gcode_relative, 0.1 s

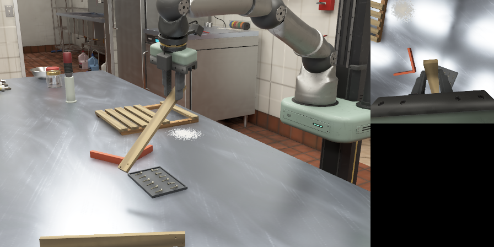R 697 137 217, -10 -21 -97, -40 90 -15, 26. Base. Camera 1174 1039 455, -47 -83 -30, -87 49 0

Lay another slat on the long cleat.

G91 G1 X1.5 Y-23.9 Z1.9 A1.7 B1.4 C2.1 S15.9
